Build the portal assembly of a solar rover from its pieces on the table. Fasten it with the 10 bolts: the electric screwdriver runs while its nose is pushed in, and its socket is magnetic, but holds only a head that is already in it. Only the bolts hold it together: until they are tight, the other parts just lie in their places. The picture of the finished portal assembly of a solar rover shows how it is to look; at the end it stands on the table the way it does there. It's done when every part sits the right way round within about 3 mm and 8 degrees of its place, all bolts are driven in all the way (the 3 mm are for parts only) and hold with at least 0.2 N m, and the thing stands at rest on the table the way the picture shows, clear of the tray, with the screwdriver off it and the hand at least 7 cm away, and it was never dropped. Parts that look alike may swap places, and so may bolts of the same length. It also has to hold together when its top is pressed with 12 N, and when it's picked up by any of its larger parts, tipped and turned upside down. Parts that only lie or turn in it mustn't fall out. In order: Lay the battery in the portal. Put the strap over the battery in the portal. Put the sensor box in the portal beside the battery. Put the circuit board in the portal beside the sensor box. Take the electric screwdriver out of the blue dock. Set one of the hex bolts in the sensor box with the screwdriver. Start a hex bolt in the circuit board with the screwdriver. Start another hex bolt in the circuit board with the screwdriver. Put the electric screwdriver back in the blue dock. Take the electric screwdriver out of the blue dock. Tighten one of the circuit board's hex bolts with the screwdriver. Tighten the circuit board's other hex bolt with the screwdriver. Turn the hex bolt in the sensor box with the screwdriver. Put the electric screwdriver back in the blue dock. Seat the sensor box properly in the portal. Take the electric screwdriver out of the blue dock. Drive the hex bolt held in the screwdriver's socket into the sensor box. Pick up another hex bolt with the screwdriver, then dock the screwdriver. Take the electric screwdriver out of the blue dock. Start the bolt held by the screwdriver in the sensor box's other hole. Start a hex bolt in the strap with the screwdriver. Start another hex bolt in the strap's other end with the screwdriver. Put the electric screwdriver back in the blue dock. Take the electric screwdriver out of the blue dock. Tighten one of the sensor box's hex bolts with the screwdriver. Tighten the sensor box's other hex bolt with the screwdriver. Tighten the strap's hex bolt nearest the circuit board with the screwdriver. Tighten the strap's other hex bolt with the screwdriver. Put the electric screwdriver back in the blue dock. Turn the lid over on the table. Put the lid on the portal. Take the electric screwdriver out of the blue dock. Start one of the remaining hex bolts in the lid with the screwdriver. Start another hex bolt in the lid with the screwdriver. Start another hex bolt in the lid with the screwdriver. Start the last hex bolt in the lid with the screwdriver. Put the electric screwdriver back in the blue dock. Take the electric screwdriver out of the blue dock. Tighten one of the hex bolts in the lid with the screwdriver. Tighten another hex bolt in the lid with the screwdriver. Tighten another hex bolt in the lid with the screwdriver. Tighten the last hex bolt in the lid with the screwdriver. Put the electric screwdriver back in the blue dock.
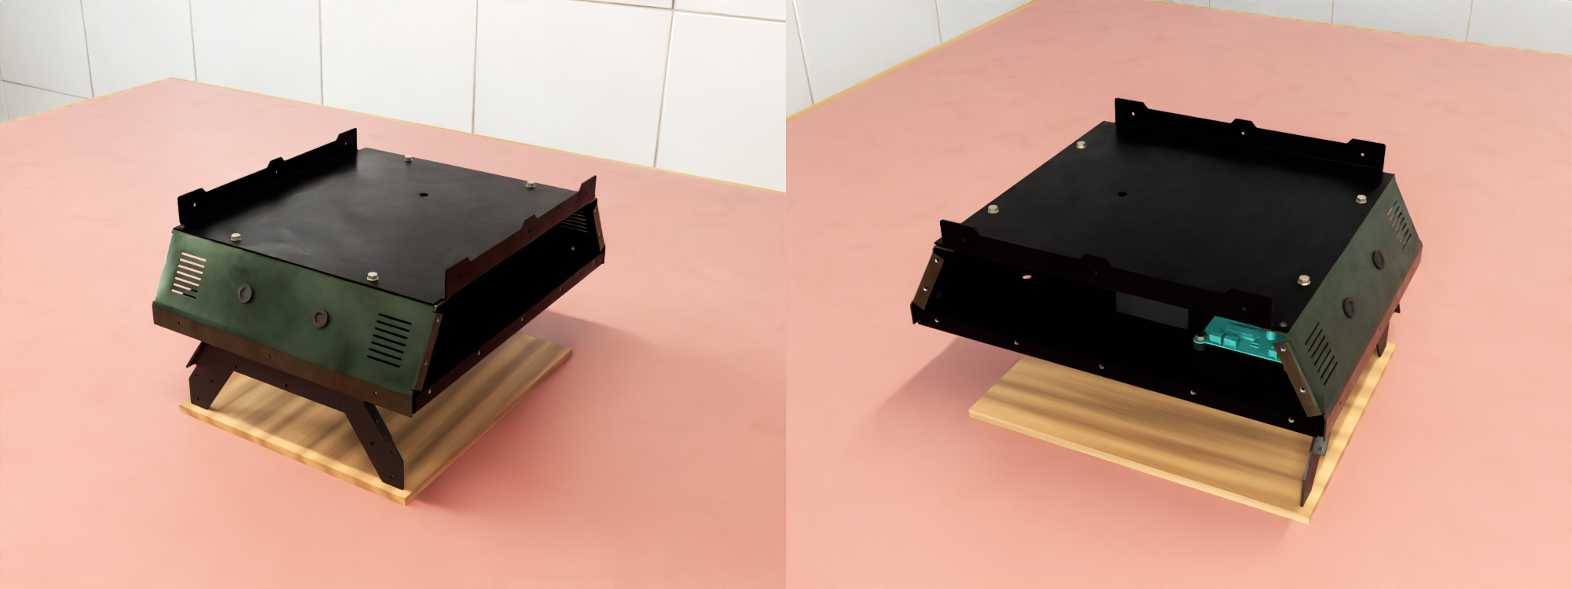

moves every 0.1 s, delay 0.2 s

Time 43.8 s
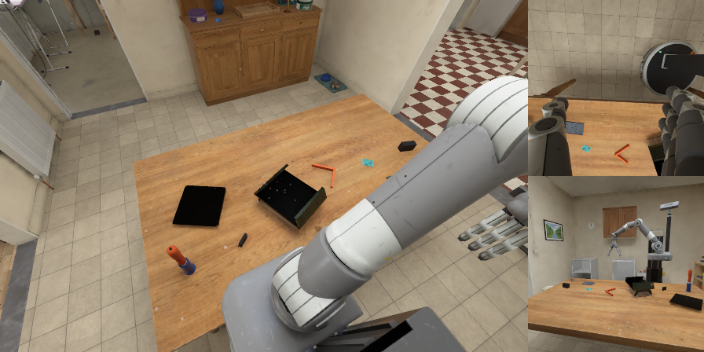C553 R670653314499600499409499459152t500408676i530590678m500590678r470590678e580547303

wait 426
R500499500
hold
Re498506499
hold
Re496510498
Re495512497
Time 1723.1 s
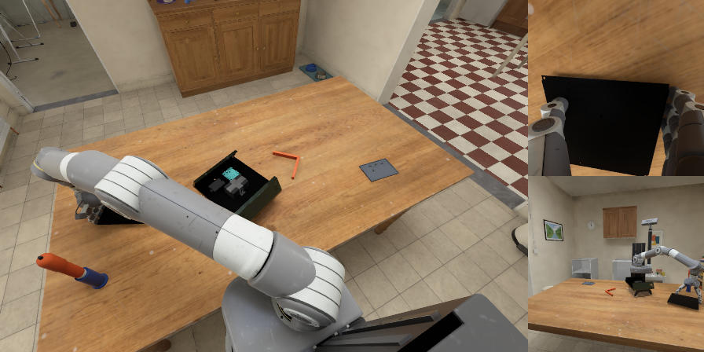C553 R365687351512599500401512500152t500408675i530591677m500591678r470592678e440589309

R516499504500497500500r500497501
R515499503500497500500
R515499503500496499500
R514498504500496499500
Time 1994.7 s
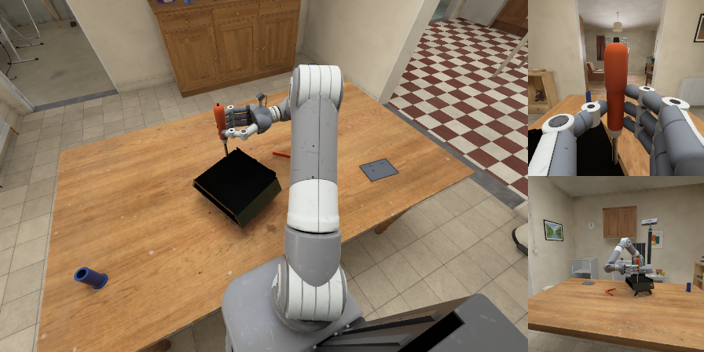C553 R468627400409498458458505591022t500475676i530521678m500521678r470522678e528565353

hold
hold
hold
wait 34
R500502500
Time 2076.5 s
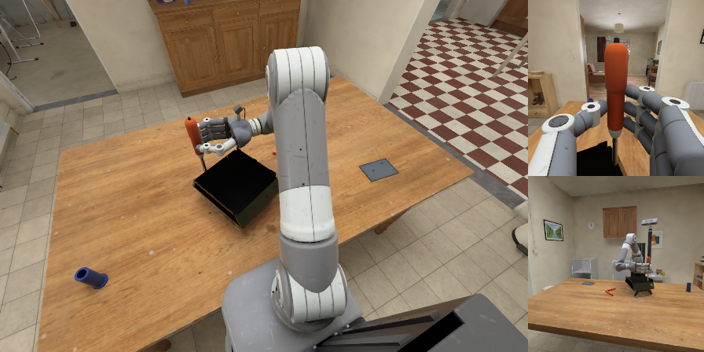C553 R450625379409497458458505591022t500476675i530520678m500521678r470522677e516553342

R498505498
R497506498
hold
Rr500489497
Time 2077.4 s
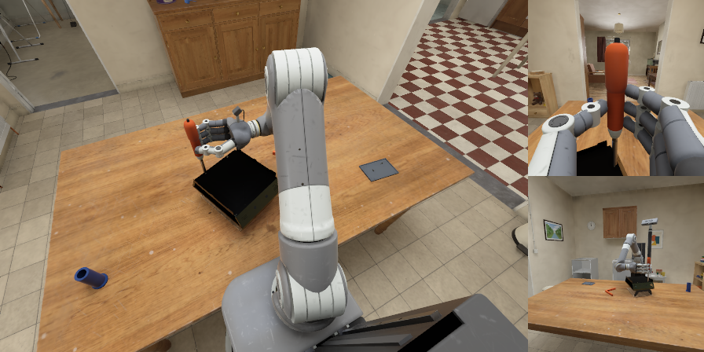C553 R450626379409497458458505591022t500476675i530521678m500521678r470522677e516554343

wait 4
R501500500
R501497500
R501496501
Rt500524490
R500498500r500488496
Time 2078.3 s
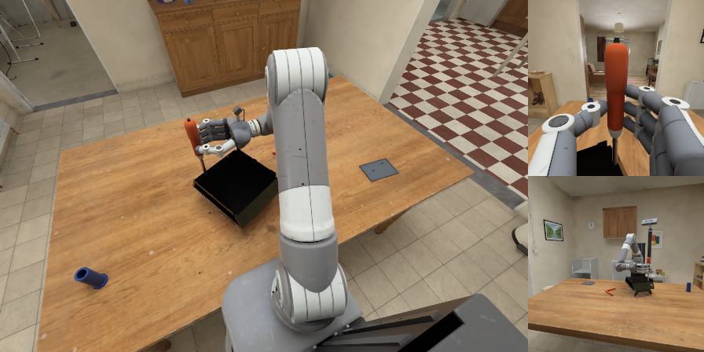C553 R450626379409497458458505591022t500476675i530521678m500521678r470522678e516554342

hold
hold
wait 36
R502499500
R503499500
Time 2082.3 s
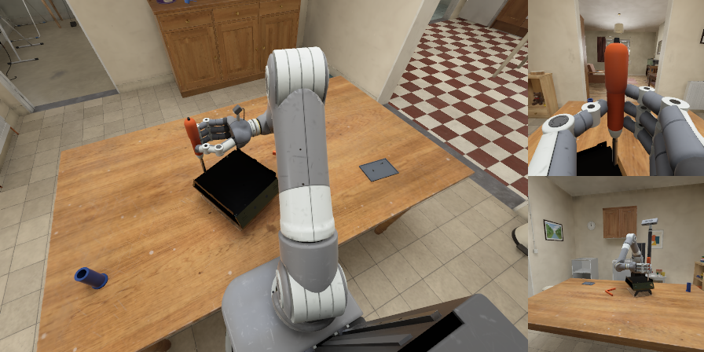C553 R450625379409497458458505591022t500476675i530521678m500521678r470522678e516553342

hold
R500500499
R500500499
hold
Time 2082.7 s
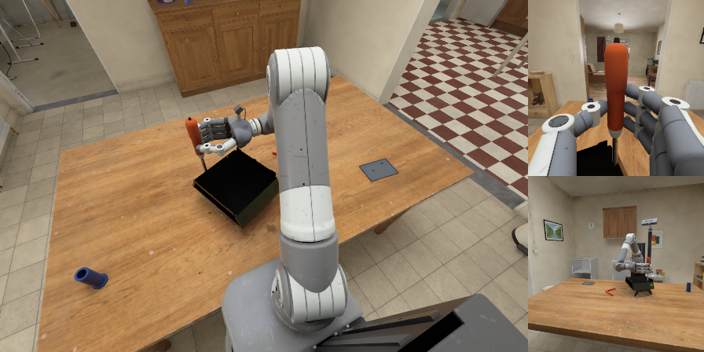C553 R451625379409497458458505591022t500476675i530521678m500521678r470522678e517553342

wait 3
Rm500488496
R498501499
R495503498
R495504498
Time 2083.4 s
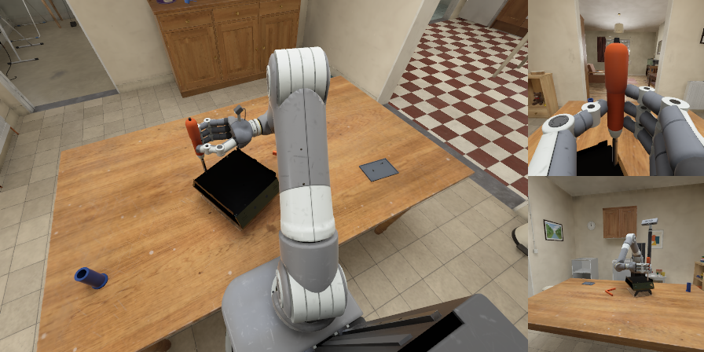C553 R451626379409497458458505591022t500476675i530521678m500521678r470522678e517553342

R497502499
R501501500
R503501501
R503501501
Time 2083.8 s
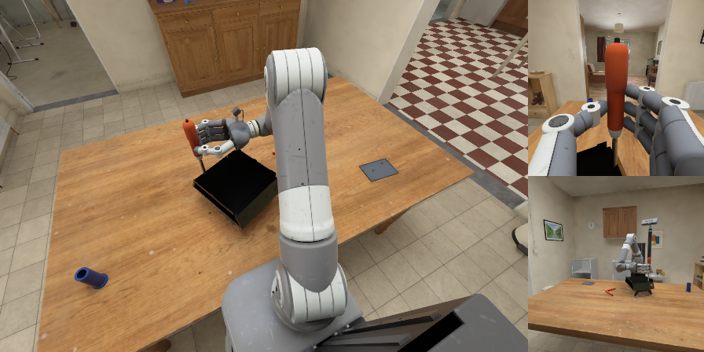C553 R449626379409497458458504591022t500476675i530521678m500521678r470522678e515554343

R502501501
hold
hold
hold
hold
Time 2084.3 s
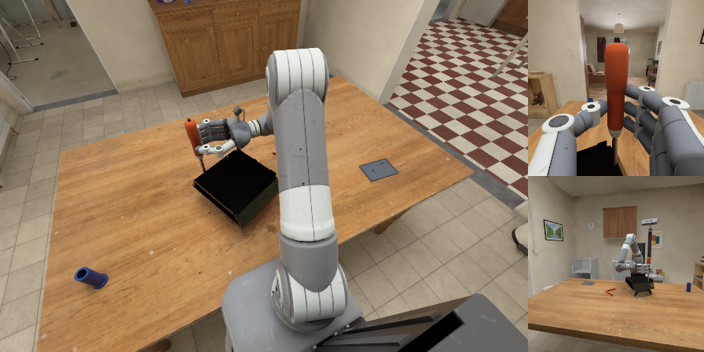C553 R450626379409497458458505591022t500476675i530521678m500521678r470522678e516554343

hold
hold
R501499500500500499500
R502497501
R502496502500500499500
R501497501
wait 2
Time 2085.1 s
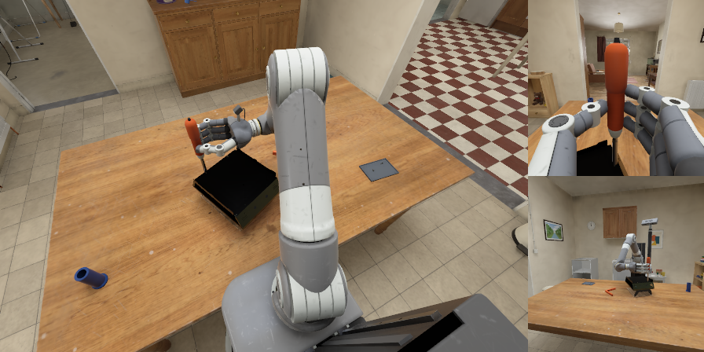C553 R450626379409498458458505591022t500476675i530521678m500521678r470522678e516553342

hold
hold
hold
hold
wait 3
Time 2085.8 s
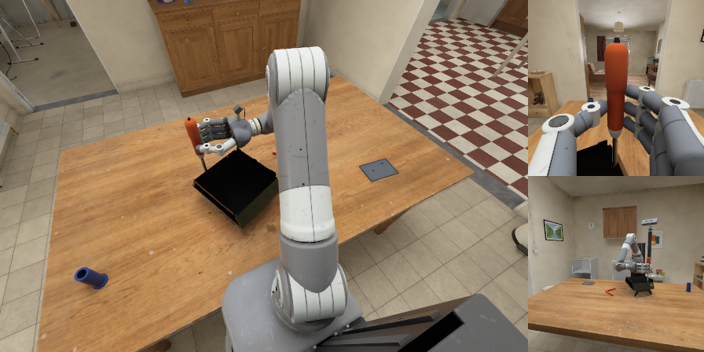C553 R450626379409498458458505591022t500476675i530521678m500521678r470522678e516553342

hold
hold
hold
hold
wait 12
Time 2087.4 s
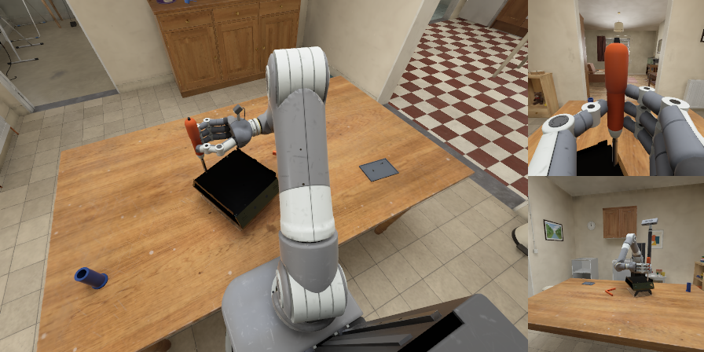C553 R450626379409498458458505591022t500476675i530521678m500521678r470522678e516553342

hold
hold
hold
hold
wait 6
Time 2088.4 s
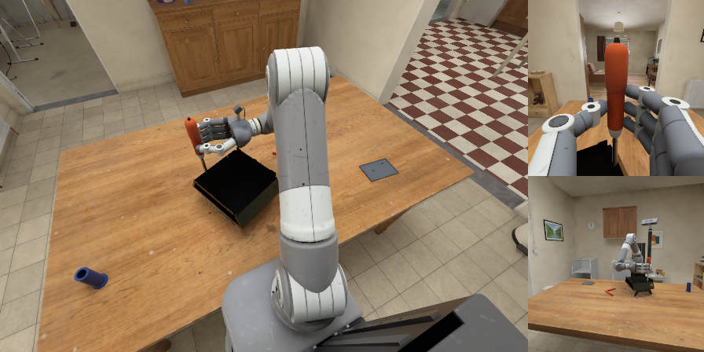C553 R450626379409498458458505591022t500476675i530521678m500521678r470522678e516553342

hold
hold
hold
hold
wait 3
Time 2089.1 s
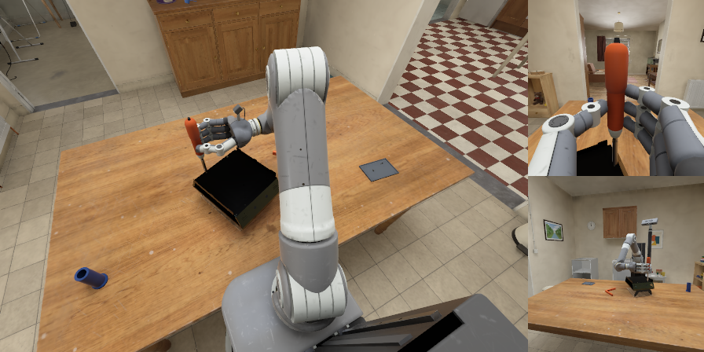C553 R450626379409498458458505591022t500476675i530521678m500521678r470522678e516553342

R499498499
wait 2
R500499500
hold
Rr500487495
hold
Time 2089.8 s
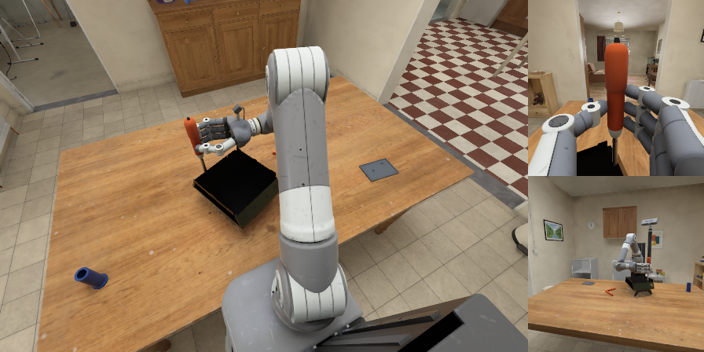C553 R450625379409498458458505591022t500476675i530521678m500521678r470522678e516553342

hold
Rr500488496
R499501500
R497504499
R497505499
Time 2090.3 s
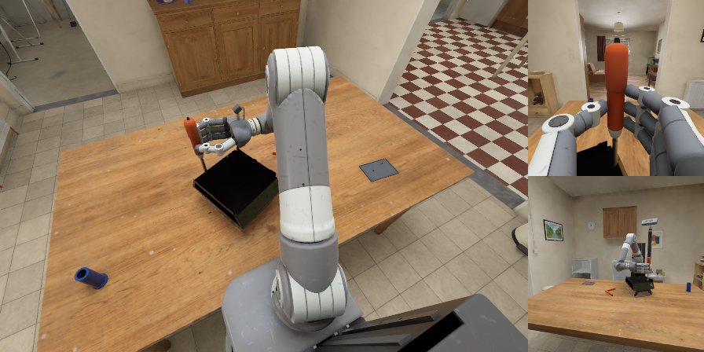C553 R450625379409498458458505591022t500476675i530521678m500521678r470522677e516553342

hold
Ri500487495
R501499500
R501499500
hold
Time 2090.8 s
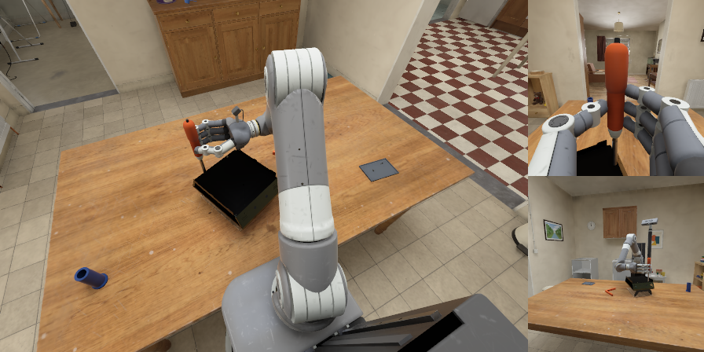C553 R449627379409498458458505591022t500476675i530521678m500521678r470522677e516554343

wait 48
R500501500
R501502500
R501502499
R501502499
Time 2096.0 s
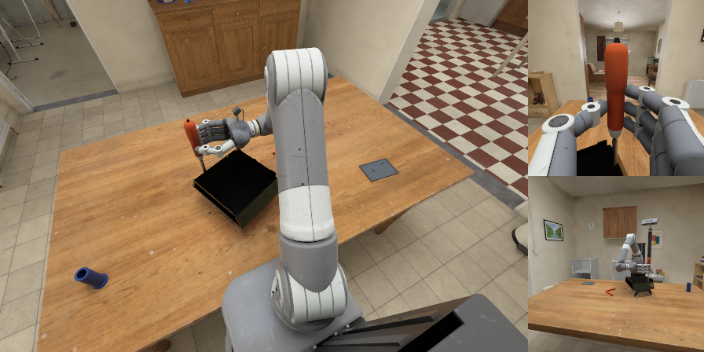C553 R449627379409498458458505591022t500476675i530521678m500521678r470522677e516554343

hold
R500502500
hold
hold
hold
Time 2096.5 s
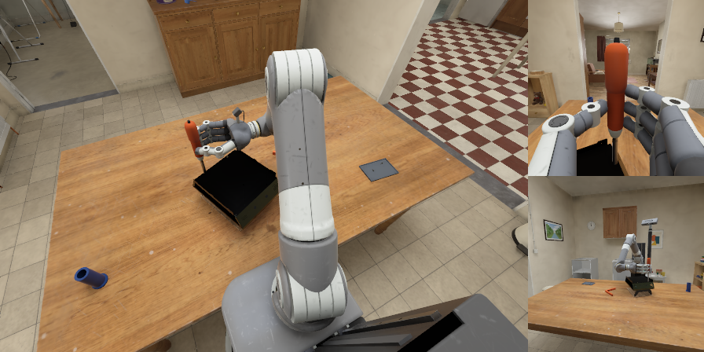C553 R450628379409498458458505591022t500476675i530520678m500521678r470522678e516554343

hold
hold
hold
hold
hold
hold
hold
hold
hold
hold
Ri500488496
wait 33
R500503499
hold
R500503500
hold
hold
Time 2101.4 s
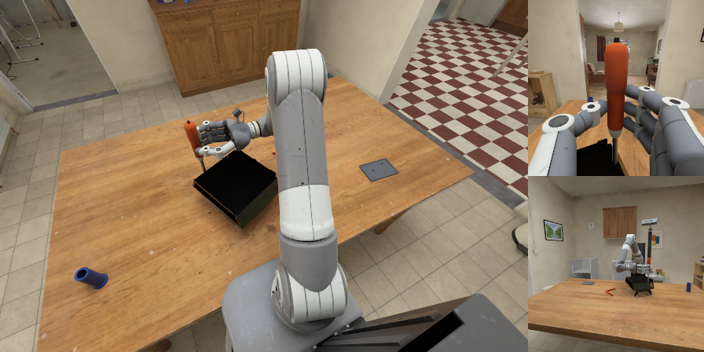C553 R449628379409498458458505591022t500476675i530521678m500521678r470522678e516554343

hold
hold
hold
hold
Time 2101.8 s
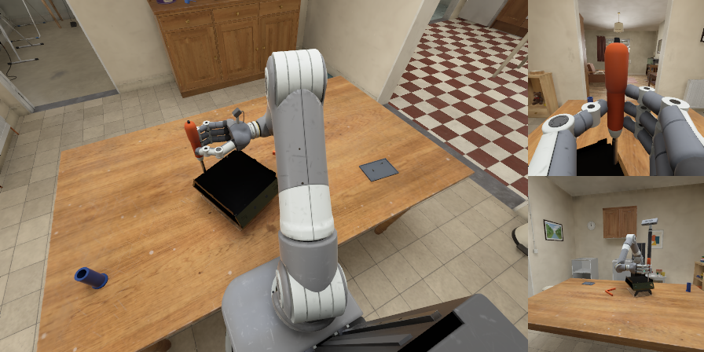C553 R449628379409498458458505591022t500476675i530521678m500521678r470522678e516555344

hold
hold
hold
hold
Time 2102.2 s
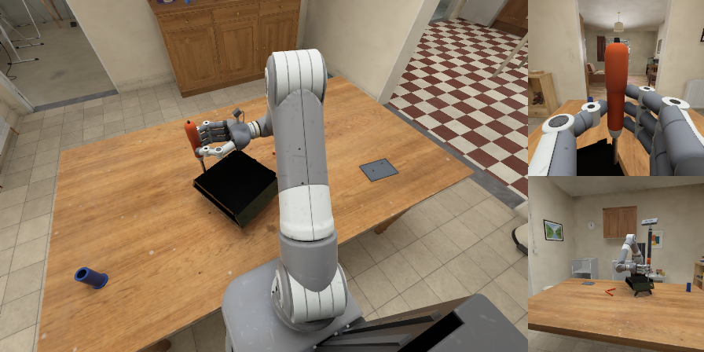C553 R449628379409498458458505591022t500476675i530521678m500521678r470522678e516555344

hold
hold
hold
hold
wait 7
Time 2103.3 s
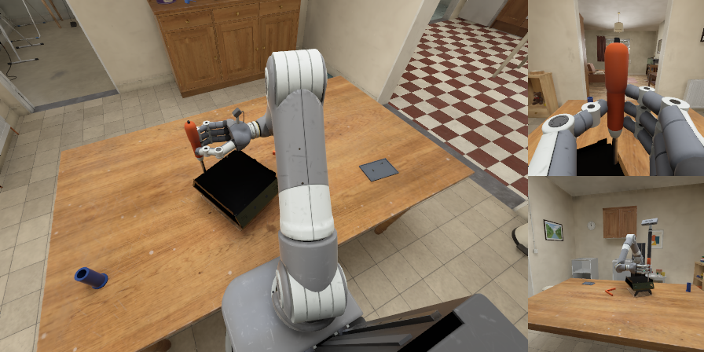C553 R449628379409498458458505591022t500476675i530521678m500521678r470522678e516555344

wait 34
R500500499m500487496
R500497499e496498498
R500494499
R499490500
R500488500
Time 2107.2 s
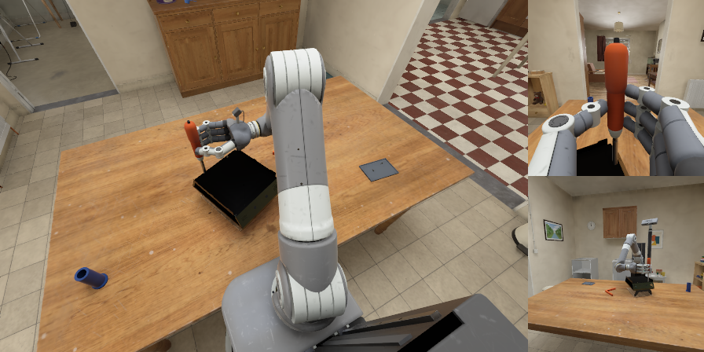C553 R450628379409498458458505590022t500476675i530521678m500521678r470522678e515554343

R500488500
R500491500
R500496500
hold
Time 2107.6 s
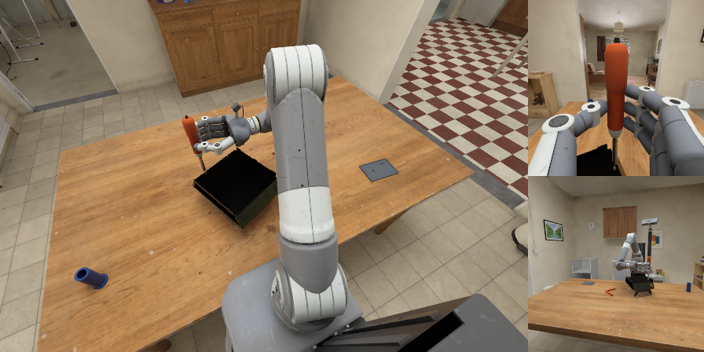C553 R449623379409498458458505591022t500476675i530521678m500521678r470522678e515552341

hold
hold
hold
hold
